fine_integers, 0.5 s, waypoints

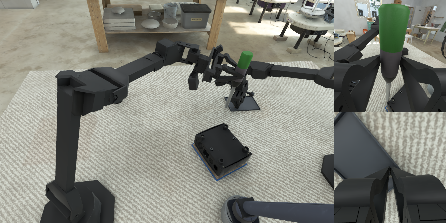R 447 -179 17, -11 -14 -98, -79 61 0, 2. L 319 -38 299, -41 -90 -17, -91 42 1, 32. Camera -121 261 625, 67 -13 -73, -14 -99 5
44746,-17896,1656,13144,-26779,1123,178,31925,-3818,29895,9897,-15234,8170,3158

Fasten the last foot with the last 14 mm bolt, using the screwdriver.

44731,-17890,1677,13149,-26775,1132,0,35284,-9119,32748,11797,-14209,9854,2747
